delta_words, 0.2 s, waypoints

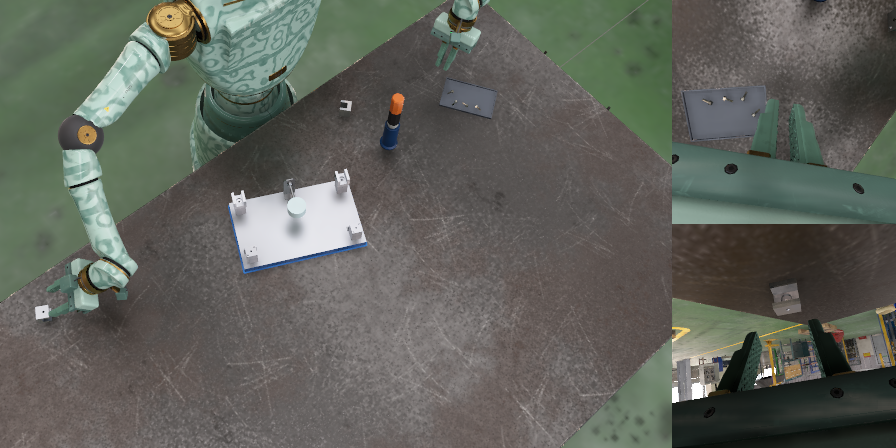R -546 1724 598, -77 62 -16, 22 2 -98, 48. L 373 1641 1240, -17 95 -26, -85 0 52, 13. Base. Camera 1795, 5 90 42, 100 -6 0

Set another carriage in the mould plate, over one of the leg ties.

R left 10 down 16 near 5 tipnear 1 tipleft 1 L right 0
